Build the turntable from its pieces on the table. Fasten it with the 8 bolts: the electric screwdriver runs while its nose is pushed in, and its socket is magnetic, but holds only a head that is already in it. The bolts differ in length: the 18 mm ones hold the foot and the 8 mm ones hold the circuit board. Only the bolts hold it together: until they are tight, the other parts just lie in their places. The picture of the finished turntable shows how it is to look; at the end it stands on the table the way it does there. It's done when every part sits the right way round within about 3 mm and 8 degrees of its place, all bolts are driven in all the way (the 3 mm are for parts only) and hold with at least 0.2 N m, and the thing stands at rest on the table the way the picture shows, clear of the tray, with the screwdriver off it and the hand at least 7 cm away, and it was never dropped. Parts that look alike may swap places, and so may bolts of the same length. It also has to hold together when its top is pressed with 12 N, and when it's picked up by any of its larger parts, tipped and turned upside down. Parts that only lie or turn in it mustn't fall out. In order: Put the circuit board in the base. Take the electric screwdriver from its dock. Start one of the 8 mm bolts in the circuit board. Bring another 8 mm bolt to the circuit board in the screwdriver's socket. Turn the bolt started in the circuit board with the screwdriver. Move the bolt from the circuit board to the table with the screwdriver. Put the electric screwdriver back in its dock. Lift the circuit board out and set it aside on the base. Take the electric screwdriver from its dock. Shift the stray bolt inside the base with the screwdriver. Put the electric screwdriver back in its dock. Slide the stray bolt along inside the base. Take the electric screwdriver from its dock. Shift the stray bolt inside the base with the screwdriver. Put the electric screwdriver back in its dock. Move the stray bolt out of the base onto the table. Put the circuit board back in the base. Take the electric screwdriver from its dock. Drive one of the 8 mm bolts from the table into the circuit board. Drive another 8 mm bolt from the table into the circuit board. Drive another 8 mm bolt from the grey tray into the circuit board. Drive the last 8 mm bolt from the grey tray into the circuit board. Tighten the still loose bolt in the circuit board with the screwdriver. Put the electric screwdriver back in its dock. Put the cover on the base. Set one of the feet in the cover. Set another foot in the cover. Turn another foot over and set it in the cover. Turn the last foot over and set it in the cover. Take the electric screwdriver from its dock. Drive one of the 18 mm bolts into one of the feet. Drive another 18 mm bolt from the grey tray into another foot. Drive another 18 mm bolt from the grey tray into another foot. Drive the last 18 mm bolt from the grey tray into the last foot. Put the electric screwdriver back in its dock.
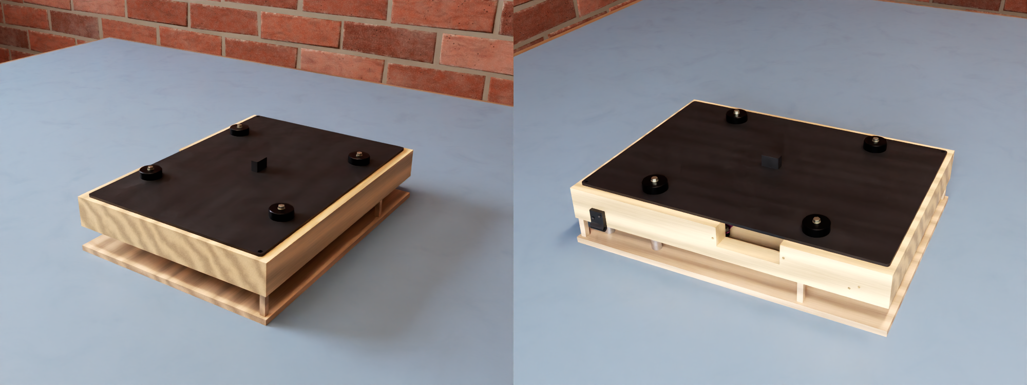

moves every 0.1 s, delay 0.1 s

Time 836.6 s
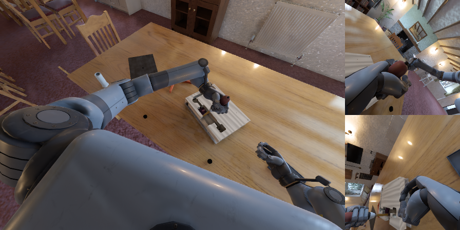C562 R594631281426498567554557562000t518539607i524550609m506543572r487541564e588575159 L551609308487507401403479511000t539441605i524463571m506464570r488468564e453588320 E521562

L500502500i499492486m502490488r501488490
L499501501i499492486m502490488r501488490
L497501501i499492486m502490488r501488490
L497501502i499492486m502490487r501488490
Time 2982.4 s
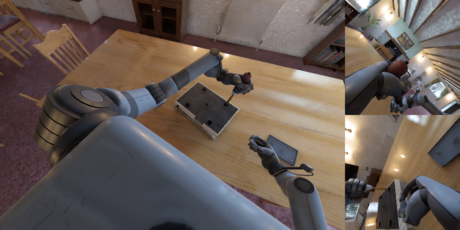C562 R590634290426497568555556562000t517539607i524550609m506544572r487541565e576599162 L580599329510498401401501490000t538443605i524464571m506465570r488469565e479596320 E535562

L502500500
L500500501
L498500501
L498500501
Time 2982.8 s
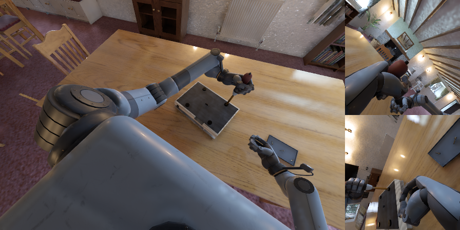C562 R590634290426497568555556562000t517539607i524550609m506544572r487541565e576599162 L580599329510499401401501490000t538443605i524464571m506465570r488469565e480596321 E535562

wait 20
Lm500492486
hold
hold
hold
hold
Li501491485
hold
Lm500492487
hold
hold
hold
Lr499490490
hold
hold
hold
hold
hold
hold
hold
hold
hold
hold
hold
Li501490486
hold
hold
hold
hold
hold
hold
L500501500
L500502499
L500502498
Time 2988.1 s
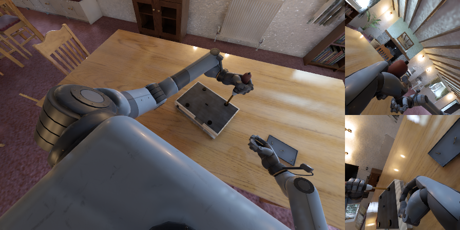C562 R590634290426497568555556562000t517539607i524550609m506544572r487541565e576599162 L580599329510499401401501490000t538443605i524464571m506465570r488469565e480596321 E535562

L500503499
L500503499
hold
L500502499
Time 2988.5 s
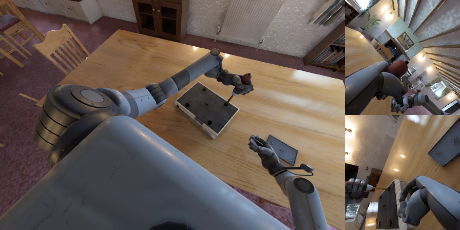C562 R590634290426497568555556562000t517539607i524550609m506544572r487541565e576599162 L580600328510500401401501490000t538443605i524464571m506465570r488469565e480596321 E535562

L500503499
Lm500492488
L500503500
Lr499490489
L499503500
L499504499
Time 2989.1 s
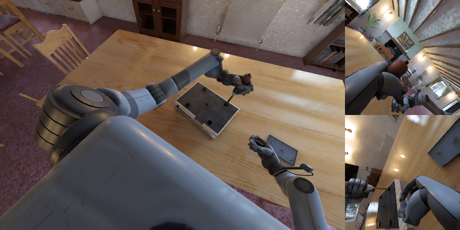C562 R590634290426497568555556562000t517539607i524550609m506544572r487541565e576599162 L580600328510500401401501490000t538443605i524464571m506465570r488469565e480596321 E535562

hold
hold
L501503500498500500500
hold
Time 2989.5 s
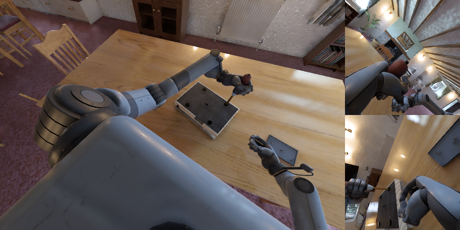C562 R590634290426497568555556562000t517539607i524550609m506544572r487541565e576599162 L580600328510500401401502490000t538443605i524464571m506465570r488469565e480596321 E535562

L500503500
Lr499490490
L500504500
hold
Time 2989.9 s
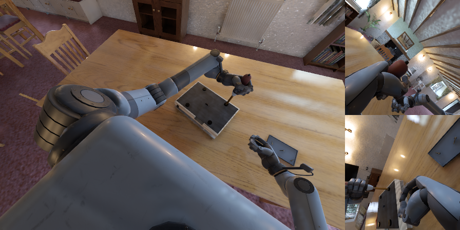C562 R590634290426497568555556562000t517539607i524550609m506544572r487541565e576599162 L580600328511500401401502489000t538443605i524464571m506465570r488469565e480597321 E535562

hold
hold
Lm500492487
hold
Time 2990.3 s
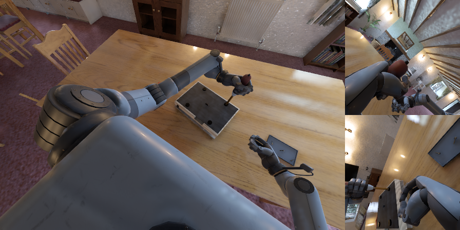C562 R590634290426497568555556562000t517539607i524550609m506544572r487541565e576599162 L580601328511500401401502489000t538443605i524464571m506465570r488469565e480596321 E535562

hold
L500504500
hold
hold
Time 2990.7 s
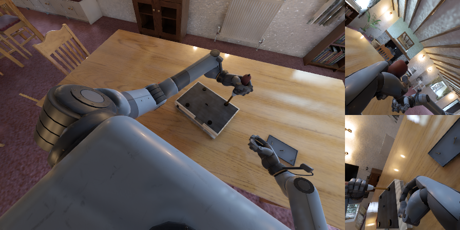C562 R590634290426497568555556562000t517539607i524550609m506544572r487541565e576599162 L580601328511500401401502489000t538443605i524464571m506465570r488469565e480596321 E535562

hold
hold
Li501491485
hold
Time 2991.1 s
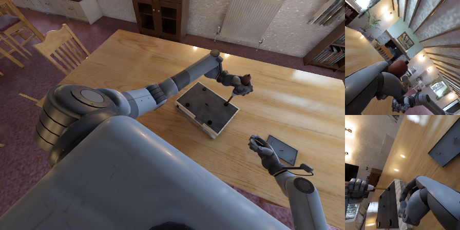C562 R590634290426497568555556562000t517539607i524550609m506544572r487541565e576599162 L580601328511500401401502489000t538443605i524464571m506465570r488469565e480596321 E535562

L500504500
hold
hold
hold
